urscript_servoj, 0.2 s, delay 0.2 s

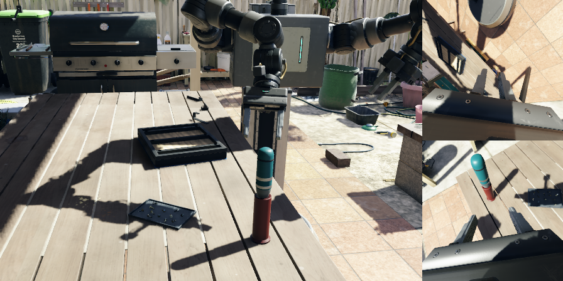R joints 112 11 -120 82 -62 -16 -8, 724 -153 212, 64 -13 -76, -19 -98 1, 70. L joints 114 43 -103 96 -69 42 100, 516 222 268, -15 -50 -85, 77 49 -42, 26. Torso joints 656. Base. Camera 1691 -322 543, -94 4 -34, 4 100 2
servoj([1.9513, 0.1841, -2.0875, 1.4294, -1.0873, -0.2742, -0.1414]) # right
rq_move(93) # right
servoj([1.9969, 0.7526, -1.8034, 1.6797, -1.1994, 0.7383, 1.7384]) # left
rq_move(196) # left
set_torso([0.656])
set_base([0.000, 0.000, 0.0000])

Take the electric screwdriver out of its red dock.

servoj([1.8962, 0.1065, -2.1307, 1.1427, -0.9509, -0.3119, -0.3170]) # right
servoj([1.9969, 0.7522, -1.8029, 1.6800, -1.1993, 0.7387, 1.7392]) # left
set_base([0.000, 0.000, -0.0002])
